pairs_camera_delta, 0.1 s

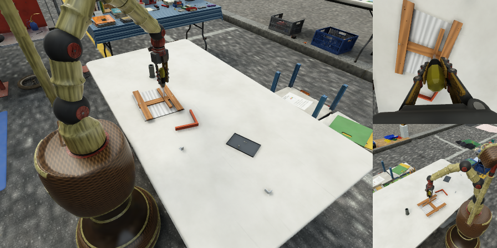R -141 -263 1271, 3 74 67, 69 -50 52, 32. Base. Camera 814, -1 -74 -68

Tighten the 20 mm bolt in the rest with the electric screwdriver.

position x=+0 y=+4 z=+3 rotation rx=+0.2 ry=+0.2 rz=-0.2 grip=-32 | base forward=+0 left=+0 turn_left=+0.0
